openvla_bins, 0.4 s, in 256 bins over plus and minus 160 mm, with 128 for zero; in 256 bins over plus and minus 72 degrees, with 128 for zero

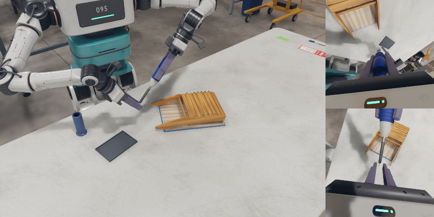R -109 -16 1105, 55 39 74, 51 54 -67, 22. L -21 -136 1077, -54 80 24, 10 35 -93, 37. Base. Camera 809, 0 -77 -63

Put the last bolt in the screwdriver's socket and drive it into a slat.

113 128 118 127 127 129 44 137 120 125 127 130 127 54 128 128 128
